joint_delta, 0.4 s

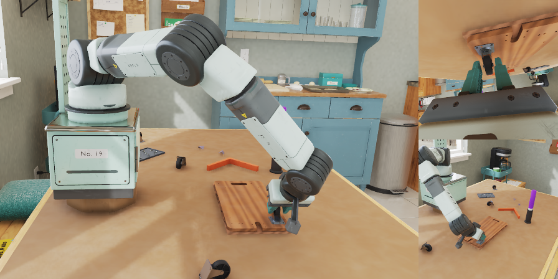R joints 58 78 37 79 0 59 -126, 450 -196 54, 1 73 -69, -100 3 1, 27. Camera 144 -1026 453, 14 95 -26, 99 -14 4

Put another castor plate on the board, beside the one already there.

R502473486499512518543500
